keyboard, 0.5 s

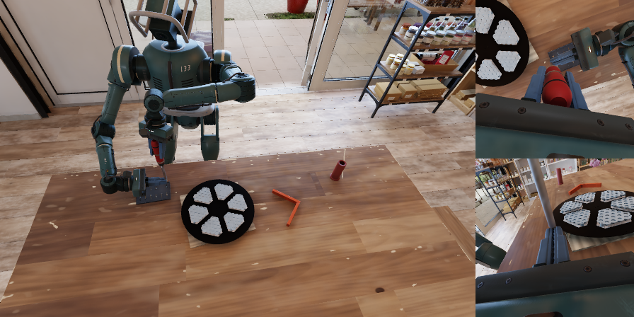R -279 882 635, 97 14 21, 21 0 -98, 2. L -271 707 634, -9 97 -24, -93 0 38, 30. Base. Camera 983, 3 75 66, 100 -4 0

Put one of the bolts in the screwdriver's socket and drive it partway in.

R> x1 L> a1 r10 x30
